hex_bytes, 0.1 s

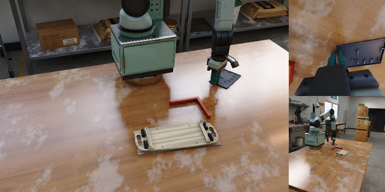R 332 763 1155, 0 100 0, 64 0 77, 10. Camera 1541, 0 59 81, 100 0 0

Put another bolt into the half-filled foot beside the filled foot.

81182C7BA7FF80081DD64
